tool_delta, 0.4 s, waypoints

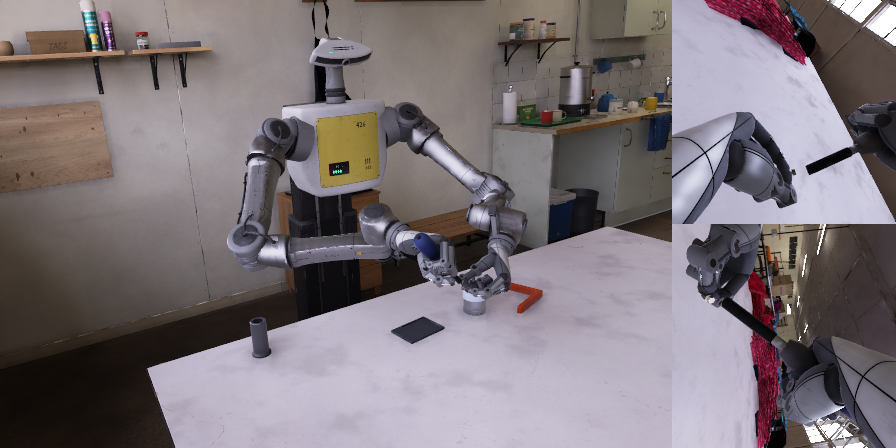R 191 444 963, 8 59 -81, 91 -38 -19, 0, tips 23 64 115, 22 42 72, 6 41 71, -10 35 69. L 261 511 1087, -89 38 -25, -38 -34 86, 0, tips 19 -45 122, 20 -57 123, 7 -48 68, -11 -46 60. Base. Camera 1427, -2 29 96, 100 7 0

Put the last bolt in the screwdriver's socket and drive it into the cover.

R503496502500498504500t501507495i500505490m500508490r499512490 L500500500t501492497i501506498m500500500r500501501 B500500500
